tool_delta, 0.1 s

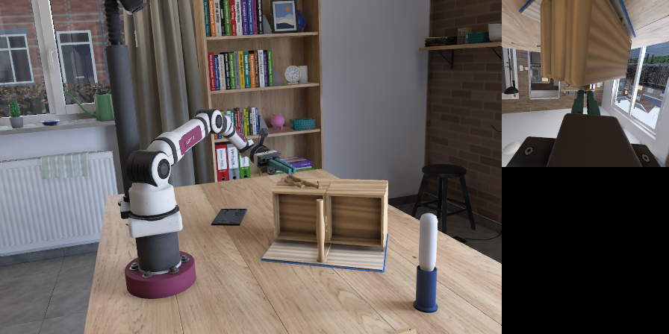R 99 331 1300, 54 14 -83, 84 -1 54, 6. Camera 523, -1 23 97, 100 6 0

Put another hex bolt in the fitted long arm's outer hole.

R501499500500500500494
